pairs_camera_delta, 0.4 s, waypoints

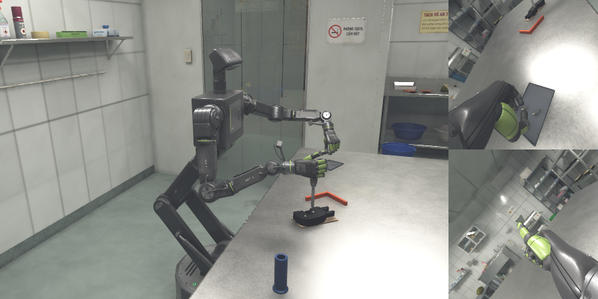R 423 45 1536, 92 -18 35, 38 16 -91, 0, tips 66 94 80, 22 41 72, 5 40 72, -11 38 70, -28 42 72. L 605 28 2172, 2 94 35, -16 -34 93, 3, tips 17 -34 107, 18 -60 108, 6 -43 74, -10 -40 66, -21 -39 60. Base. Camera 749, -2 -95 -30

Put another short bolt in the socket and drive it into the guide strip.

R: position x=+0 y=+7 z=+2 rotation rx=+0.2 ry=-0.5 rz=-0.1 thumb thumb_x=-2 thumb_y=+1 thumb_z=+0 index index_x=+0 index_y=+1 index_z=-5 middle middle_x=+0 middle_y=+2 middle_z=-6 ring ring_x=-1 ring_y=+2 ring_z=-5 little little_x=+0 little_y=+0 little_z=-1 | L: position x=+0 y=+1 z=-1 grip=+1 thumb thumb_x=+0 thumb_y=+0 thumb_z=+0 index index_x=+0 index_y=+0 index_z=+0 middle middle_x=+0 middle_y=+0 middle_z=+0 ring ring_x=+0 ring_y=+0 ring_z=+0 little little_x=+0 little_y=+0 little_z=+0 | base forward=+0 left=+0 turn_left=+0.0
